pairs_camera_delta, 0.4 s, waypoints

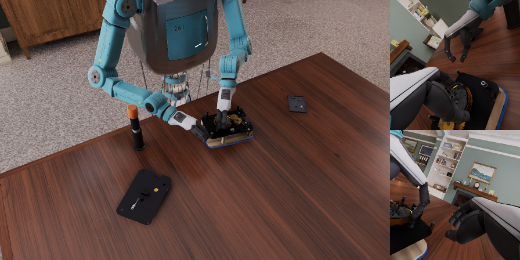R 30 26 1163, 60 64 47, 51 14 -85, 17, tips 15 31 125, 24 62 126, 7 63 126. L 110 -41 1241, 3 71 71, 13 -70 70, 61, tips 15 -7 125, 21 -82 125, 4 -83 125. Base. Camera 1698, 0 -70 -72

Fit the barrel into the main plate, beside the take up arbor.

R: position x=+0 y=+0 z=+0 grip=+1 thumb thumb_x=+0 thumb_y=+0 thumb_z=+0 index index_x=+0 index_y=+0 index_z=+0 middle middle_x=+0 middle_y=+1 middle_z=+0 | L: position x=+0 y=-2 z=-3 rotation rx=+0.1 ry=+0.1 rz=+0.0 grip=-15 thumb thumb_x=+2 thumb_y=-26 thumb_z=-3 index index_x=+0 index_y=+15 index_z=-1 middle middle_x=+0 middle_y=+8 middle_z=-1
